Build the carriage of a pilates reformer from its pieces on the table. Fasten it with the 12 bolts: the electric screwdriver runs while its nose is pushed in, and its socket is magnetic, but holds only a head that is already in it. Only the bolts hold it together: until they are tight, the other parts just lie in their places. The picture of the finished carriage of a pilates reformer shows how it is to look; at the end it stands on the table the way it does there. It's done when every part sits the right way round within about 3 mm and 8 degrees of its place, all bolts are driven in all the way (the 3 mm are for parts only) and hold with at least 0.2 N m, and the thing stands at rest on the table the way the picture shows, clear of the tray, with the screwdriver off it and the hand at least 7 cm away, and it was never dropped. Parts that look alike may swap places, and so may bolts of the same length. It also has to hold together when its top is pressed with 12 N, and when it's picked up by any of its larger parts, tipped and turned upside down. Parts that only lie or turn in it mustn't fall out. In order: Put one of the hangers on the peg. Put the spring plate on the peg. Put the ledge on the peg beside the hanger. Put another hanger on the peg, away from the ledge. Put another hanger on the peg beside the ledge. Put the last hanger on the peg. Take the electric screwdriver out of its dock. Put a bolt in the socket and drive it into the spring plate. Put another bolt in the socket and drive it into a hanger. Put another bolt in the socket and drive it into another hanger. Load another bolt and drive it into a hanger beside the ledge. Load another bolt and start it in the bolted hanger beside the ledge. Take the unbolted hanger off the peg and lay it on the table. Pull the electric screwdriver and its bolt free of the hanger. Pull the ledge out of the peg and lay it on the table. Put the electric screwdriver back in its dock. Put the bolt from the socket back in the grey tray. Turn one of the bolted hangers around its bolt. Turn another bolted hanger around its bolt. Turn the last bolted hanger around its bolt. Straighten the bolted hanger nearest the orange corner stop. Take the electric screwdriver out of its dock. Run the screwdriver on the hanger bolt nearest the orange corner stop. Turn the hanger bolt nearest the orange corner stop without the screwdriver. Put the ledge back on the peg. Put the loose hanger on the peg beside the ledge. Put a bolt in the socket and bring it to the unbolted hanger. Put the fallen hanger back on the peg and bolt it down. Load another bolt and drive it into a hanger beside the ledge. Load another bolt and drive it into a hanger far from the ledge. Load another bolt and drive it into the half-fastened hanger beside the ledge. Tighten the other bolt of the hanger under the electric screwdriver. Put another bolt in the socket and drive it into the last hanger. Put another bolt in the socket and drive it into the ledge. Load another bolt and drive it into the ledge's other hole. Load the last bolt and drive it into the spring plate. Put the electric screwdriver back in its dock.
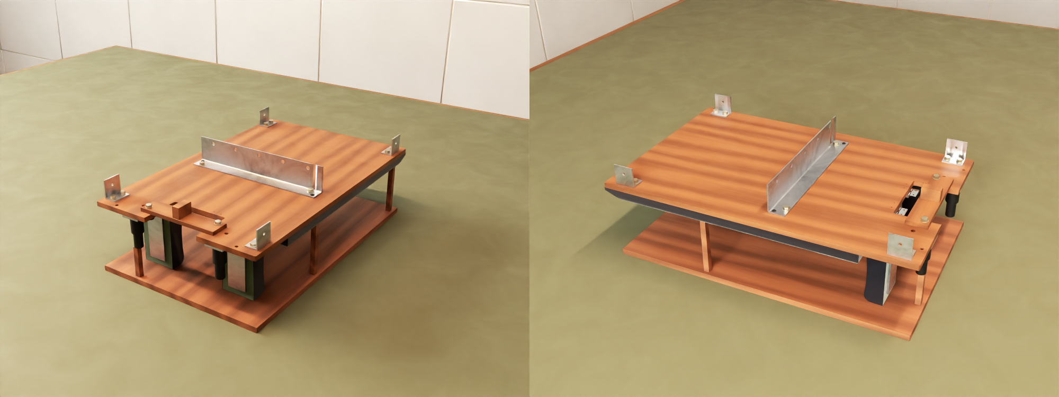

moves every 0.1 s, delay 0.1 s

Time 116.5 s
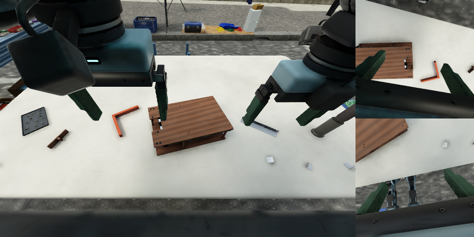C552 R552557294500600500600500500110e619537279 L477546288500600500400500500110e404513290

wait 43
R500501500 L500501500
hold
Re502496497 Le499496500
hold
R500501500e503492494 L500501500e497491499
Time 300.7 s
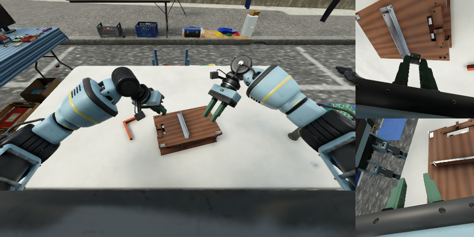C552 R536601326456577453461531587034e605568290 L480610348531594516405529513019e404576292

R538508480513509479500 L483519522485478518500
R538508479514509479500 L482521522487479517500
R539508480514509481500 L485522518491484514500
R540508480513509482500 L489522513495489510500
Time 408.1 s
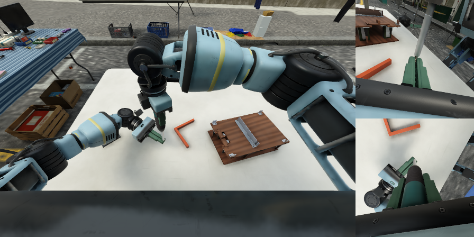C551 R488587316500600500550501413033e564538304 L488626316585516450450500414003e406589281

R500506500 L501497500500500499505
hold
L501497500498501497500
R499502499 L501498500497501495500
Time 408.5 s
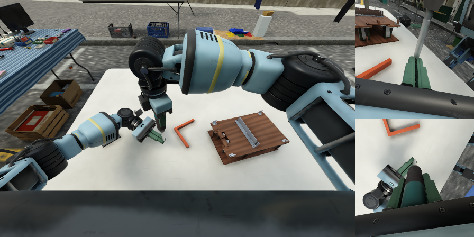C551 R488588316500600501550501413033e564539304 L489626316585513450449500414003e406589281

R500502500 L501498500496500493500
L501497500496499492500e509512495
L501498499496499493500
L501498499496500494500
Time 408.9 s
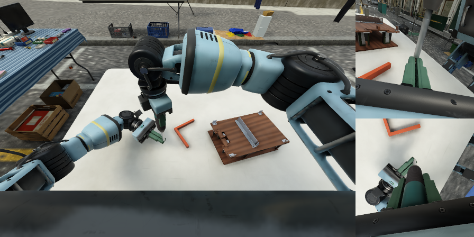C551 R488588316500600500550500413033e564539304 L489626316586504450450500414003e410593280

R500499500
R500496499 L501498500499500498500
hold
L500500499
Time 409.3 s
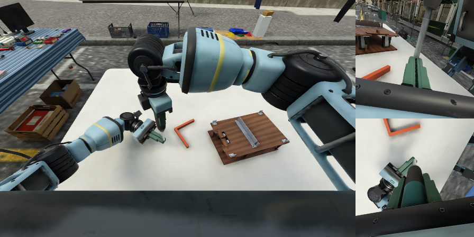C551 R488587316500600501550501413033e564538304 L489625316586499450450501414002e412594280

hold
hold
hold
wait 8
L500500500500500500514
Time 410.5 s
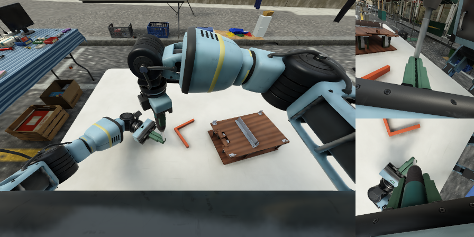C551 R488587316500600501550501413033e564538304 L489625316586500450450501414002e411594280

L500500500500500500507
hold
hold
R500498500 L499500500
R500494500 L496500502
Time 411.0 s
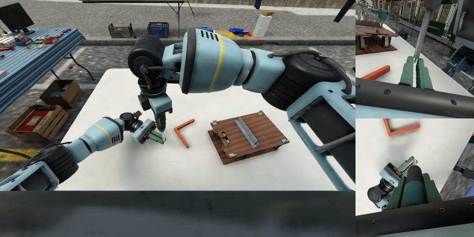C551 R488587316500600501550501413033e564538304 L489625316586499450450501414007e411594280

R501489500 L491500505
R506482502 L484501508501500502500
R515479505 L476503511504500505500
R529483509 L468504513508500512500
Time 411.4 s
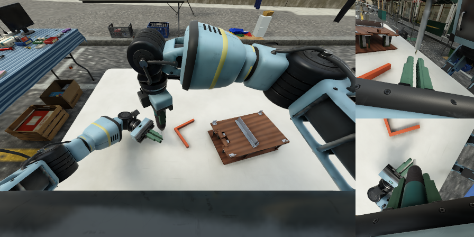C551 R491581317500600501550501413033e566535303 L482626319586504450450501414007e410592281

R541490513 L463507513511501518500
R548496515 L461509511514501521500
R550499516 L461509510516501523500
R549500516 L460508511517501525500
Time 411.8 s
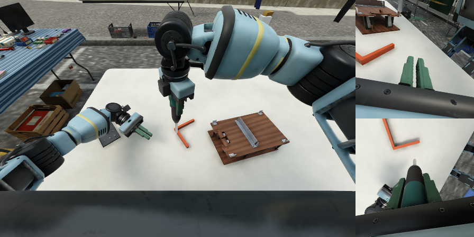C551 R508578322500600501550501413033e584535301 L468629324581533452449503414007e399583281

R549499516 L460508511517501526500
R549499517 L461508511517501526500
R550499517 L461508511517502526500
R550500516e532499486 L461507512517502526500
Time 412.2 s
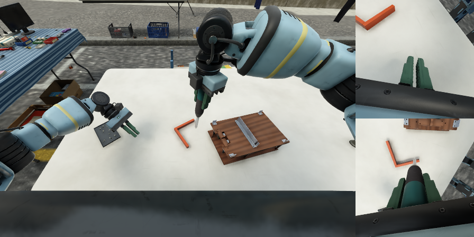C551 R529579329500600501550501413033e600537296 L451632329560572465446504416007e388572279

R549500516500500499500 L460505512516502526500
R548499515 L458504512516502526500
R548499515 L456505513515502525500e488481495
R548499516 L456506513513502523500
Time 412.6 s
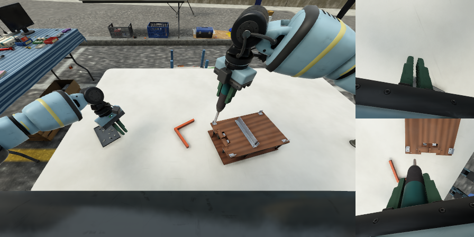C551 R553579336500600501550500413033e612537289 L431635335523596487442503419007e382564277

R549500517 L459508513512501520500
R547501516 L468514509508501514500
R544501514 L480517506505501508500
R536504511 L490515503
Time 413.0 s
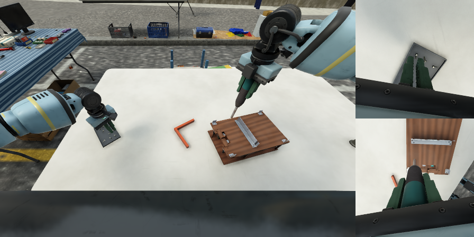C551 R571579343500600500550500413033e620538284 L418639339502600499440500420007e380563276

R527507508 L497510500
R515507505 L500505500
R505506502 L501502500
R500504500 L500501500500500501500
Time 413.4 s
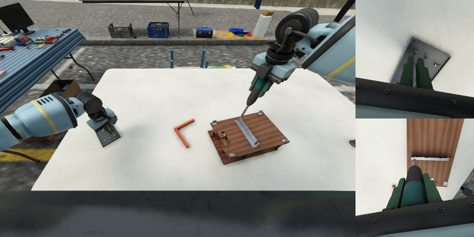C551 R581583346500600500550500413033e622540282 L417643340501600500440500420007e380564276

R499502499
hold
hold
hold
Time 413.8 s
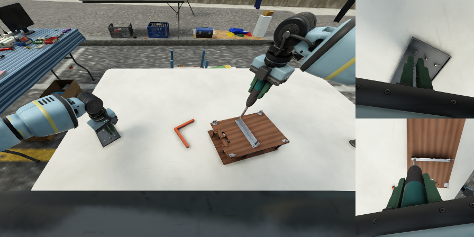C551 R581584345501600500550500413033e622540282 L417643340500600500440500420007e381565276

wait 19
R498500500
R495502500
R494503501
R495502501
R498503500
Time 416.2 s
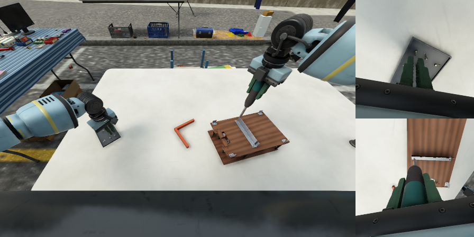C551 R579585346501600500550500413033e621541283 L416643340500600500440500420007e381565276

R499504500
R500505500
R500504500
R500505499
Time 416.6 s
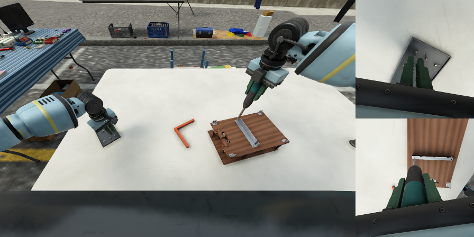C551 R578587346501600500550500413033e621542283 L417643340500600500440500420007e381565276

R500504499
R500504500
R500503500
R500503500
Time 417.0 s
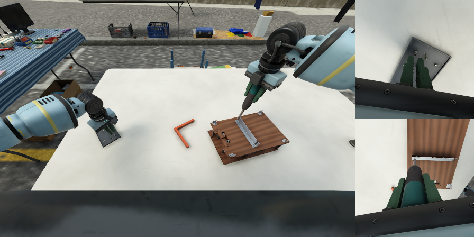C551 R579589346501600500550500413033e622543282 L417643340500600500440500420007e381565276

R500502500
R500502500
R500502500
hold
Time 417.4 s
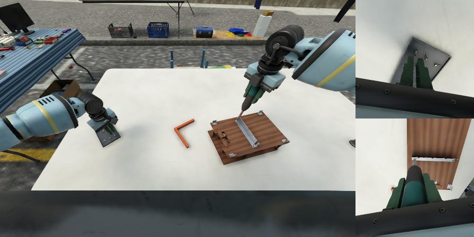C551 R579591346501600500550500413033e622543282 L417643340500600500440500420007e381565276

R500501500
R500501500
R500501499
R500499500
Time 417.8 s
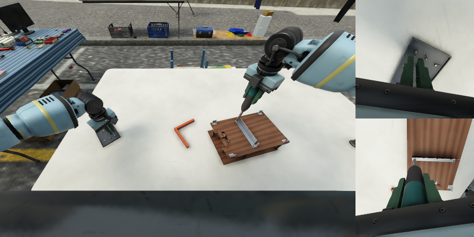C551 R579591346501600500550500413033e622543282 L417643340500600500440500420007e381565276

R500499500
hold
hold
hold
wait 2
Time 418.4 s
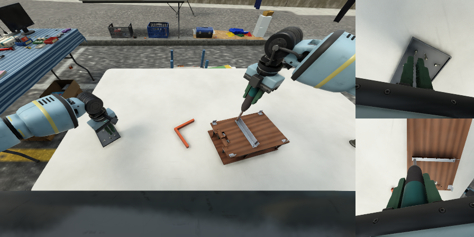C551 R579591346501600500550500413033e622543282 L417643340500600500440500420007e381565276

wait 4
R499500500
hold
R500500500
R501500500
hold
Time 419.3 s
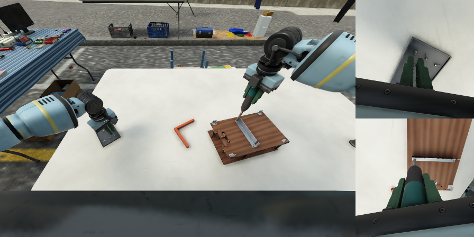C551 R579592346500600500550500413033e622543282 L417643340500600500440500420007e381565276

R501500500
R501500499
hold
R500500499
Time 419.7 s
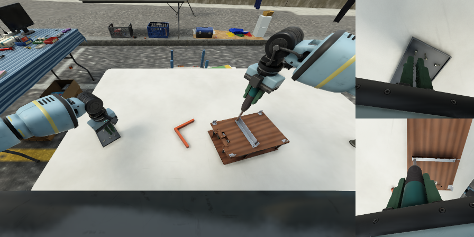C551 R579591346500600501550501413033e622544282 L417643340500600500440500420007e381565276

R499499499
hold
R499500500
R499499501
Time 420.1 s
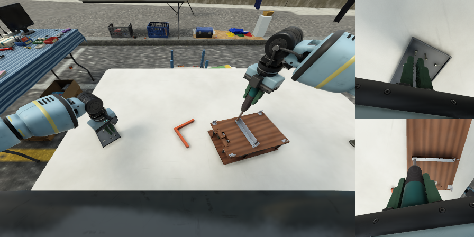C551 R579591345501600501550500413033e622544282 L417643340500600500440500420007e381565276

R499499502
R500499502
R501499501
R501499500
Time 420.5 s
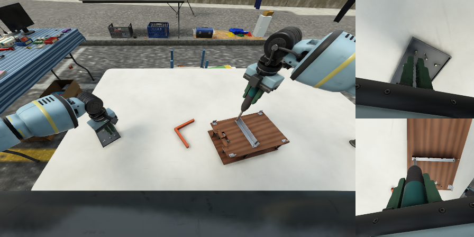C551 R578592346500600500550500413033e621544283 L417643340500600500440500420007e381565276

R501500499
R500500499
hold
hold
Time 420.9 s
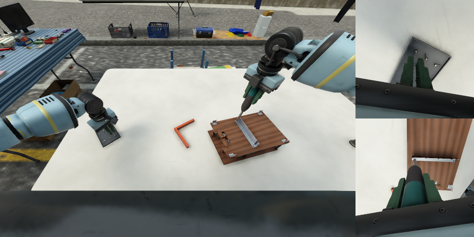C551 R579592346500600501550500413033e622544282 L417643340500600500440500420007e381565276

hold
hold
Re497521502
hold
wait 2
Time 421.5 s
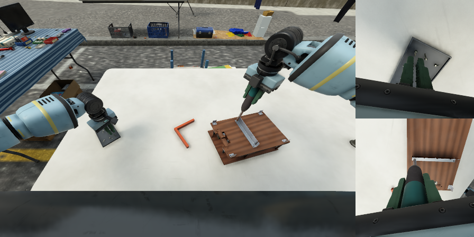C551 R579591346501600501550500413033e621549283 L417643340500600500440500420007e381564276

R499499500
hold
R500498501
R501500501
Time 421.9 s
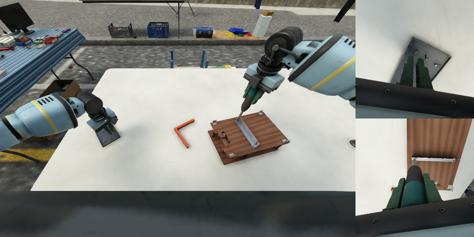C551 R578591346501600500550500413033e621549283 L416643339500600500440500420007e381564276

hold
R501500500
R502500499
R501500498
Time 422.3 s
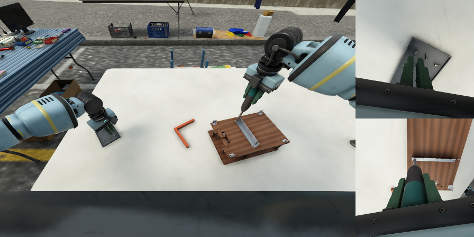C551 R579592346500600500550500413033e621549282 L416643340500600500440500420007e381564276

R500500498
R499500499
R499500499
R498500500
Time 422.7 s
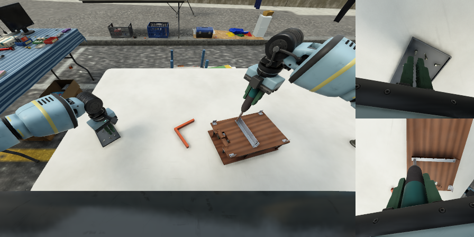C551 R579592345500600501550500413033e621549282 L417643340500600500440500420007e381564276

R498500501
R499500502
R500500502
R501500502
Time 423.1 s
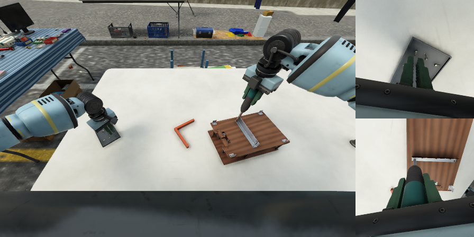C551 R578593346501600500550500413033e620549283 L417643340500600500440500420007e381564276

R502500501
hold
R500500499
hold
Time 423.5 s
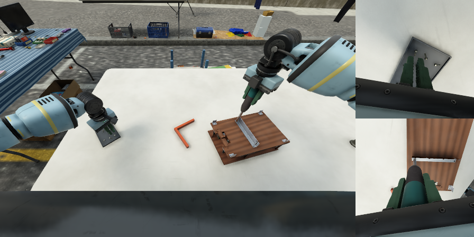C551 R579593346500600500550500413033e621549283 L417643340500600500440500420007e381564276

R500500499
hold
hold
Re497511501
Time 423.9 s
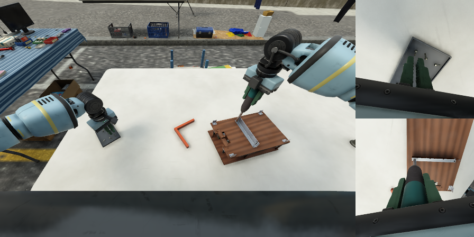C551 R579593345500600501550500413033e621549282 L417643340500600500440500420007e381564276

hold
hold
hold
R500504500
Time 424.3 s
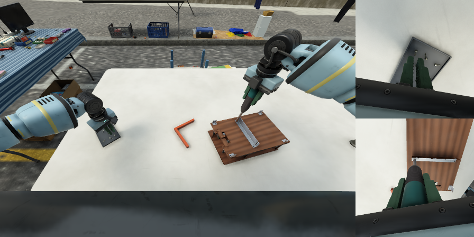C551 R579593345500600500550500413033e620552282 L417643340500600500440500420007e381564276

R500509500
hold
hold
R500504500500501500500
